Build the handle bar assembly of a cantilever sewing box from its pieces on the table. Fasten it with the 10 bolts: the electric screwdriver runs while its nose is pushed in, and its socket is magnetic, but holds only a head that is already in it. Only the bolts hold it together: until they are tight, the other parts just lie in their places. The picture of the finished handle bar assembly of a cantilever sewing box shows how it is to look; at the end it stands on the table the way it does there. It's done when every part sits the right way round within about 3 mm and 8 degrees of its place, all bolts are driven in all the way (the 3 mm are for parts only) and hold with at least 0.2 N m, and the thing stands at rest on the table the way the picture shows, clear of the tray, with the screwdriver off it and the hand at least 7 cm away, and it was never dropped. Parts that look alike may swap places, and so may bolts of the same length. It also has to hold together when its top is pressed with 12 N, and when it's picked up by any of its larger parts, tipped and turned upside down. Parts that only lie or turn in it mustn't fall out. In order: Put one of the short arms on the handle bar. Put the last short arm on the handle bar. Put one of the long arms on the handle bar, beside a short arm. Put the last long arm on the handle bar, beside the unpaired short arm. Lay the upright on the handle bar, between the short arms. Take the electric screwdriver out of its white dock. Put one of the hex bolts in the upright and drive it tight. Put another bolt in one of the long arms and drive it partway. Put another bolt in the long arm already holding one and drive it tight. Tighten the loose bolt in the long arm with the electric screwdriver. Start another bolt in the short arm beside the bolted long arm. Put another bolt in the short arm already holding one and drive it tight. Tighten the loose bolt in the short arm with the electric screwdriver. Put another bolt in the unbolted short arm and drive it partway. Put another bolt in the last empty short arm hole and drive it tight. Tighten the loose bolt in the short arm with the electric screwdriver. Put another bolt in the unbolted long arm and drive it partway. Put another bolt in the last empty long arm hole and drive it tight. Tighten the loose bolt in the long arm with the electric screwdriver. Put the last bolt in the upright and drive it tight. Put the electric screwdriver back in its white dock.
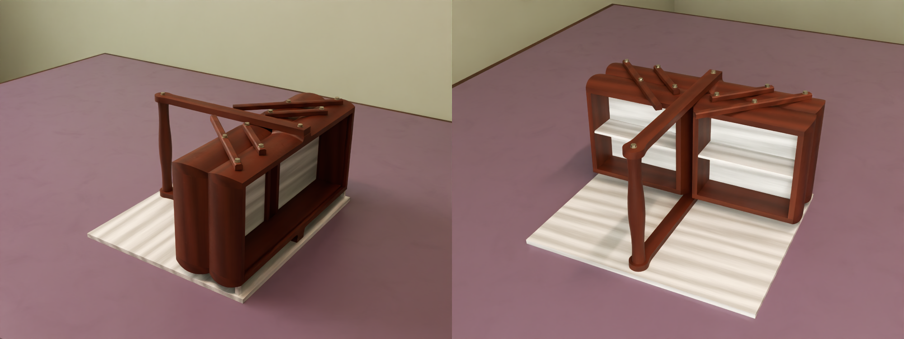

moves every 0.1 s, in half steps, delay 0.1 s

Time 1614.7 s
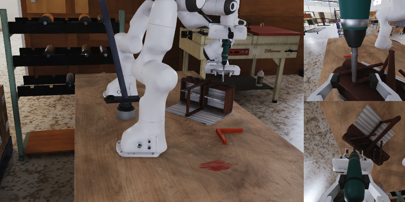C520 R603576678500600499400500504030e528509585 L604615680487513402401500513056e523531759

R500510500
R500510500
R500512500
R500512500
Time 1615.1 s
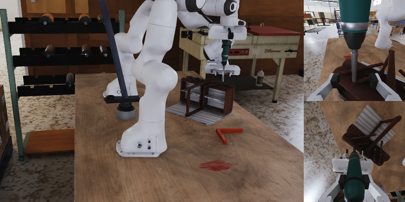C520 R603576678500600499400500504030e529509585 L604615680487513402401500513056e523531759

R500512500
hold
hold
hold
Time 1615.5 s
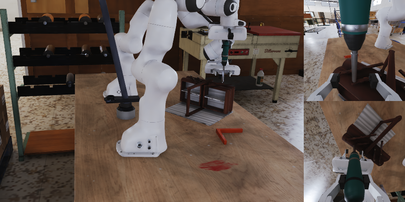C520 R603577678500600499400500504030e529509585 L604615680487513402401500513056e523531759

hold
hold
hold
hold
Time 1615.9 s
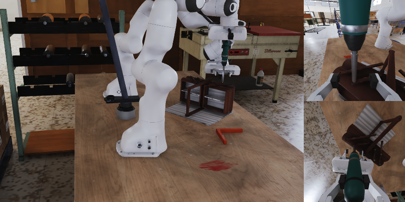C520 R603577678500600499400500504030e529509585 L604615680487513402401500513056e523531759

hold
hold
hold
hold
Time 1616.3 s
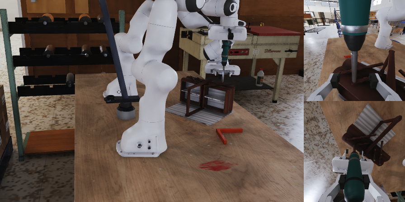C520 R603577678500600499400500504030e529509585 L604615680487513402401500513056e523531759

hold
R500504500
R500500500
R500498500
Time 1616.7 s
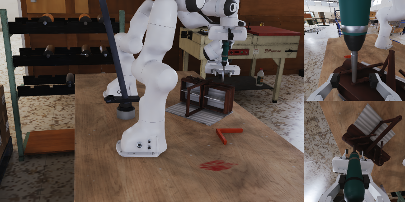C520 R603577678500600499400500504030e529509585 L604615680487513402401500513056e523531759

R500496500
hold
hold
hold
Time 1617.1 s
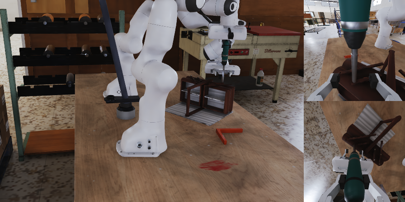C520 R603576678500600499400500504030e528509585 L604615680487513402401500513056e523531759

hold
hold
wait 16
R500496500 L501498502
R502492500 L501496511
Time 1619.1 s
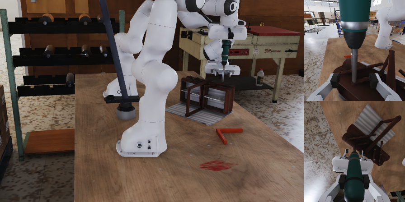C520 R603576678500600499400500504030e529509585 L604615680487513402401500513056e523531759

R502482500 L503492528
R502470499 L504488549
R500468498 L505488571503502497500
R500476500 L500500591507502487500
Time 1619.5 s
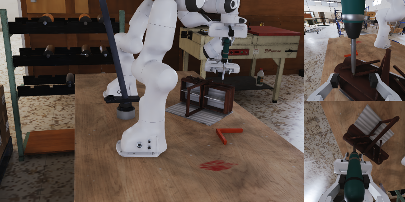C520 R603572678500600499400500504030e528509585 L604613688487514402401500513056e521530761

R498484500 L491516601514504479500
L482530603521508466500
L481536600527512457500
L479540600532516454500
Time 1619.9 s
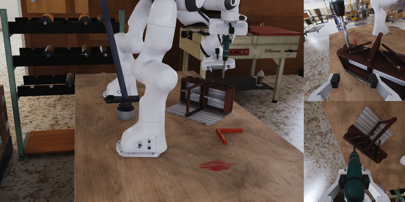C520 R603570678500600499400500504030e528509585 L602617709487528405403518518056e517527764

L479540600535520453500
L478538602535522453500
L479538600534526455460
L479538598536528457460
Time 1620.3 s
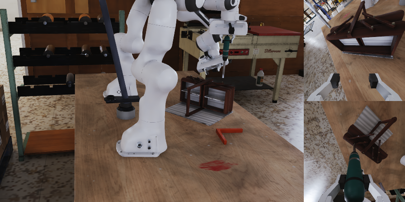C520 R603570678500600499400500504030e528509585 L597625730489553416418543538056e511522764

L480538596535530459460
L479536598536532462460
L478536602536536464472
L478536602535538466500
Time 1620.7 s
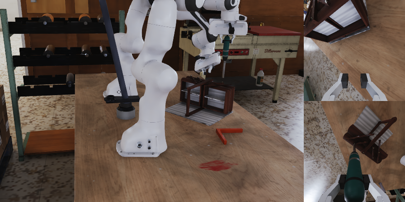C520 R603570678500600499400500504030e528509585 L593633751491575434444551565016e507519764

L480538604537538468500
L482536605538540470500
L480538604537542474500
L478538604539544477500
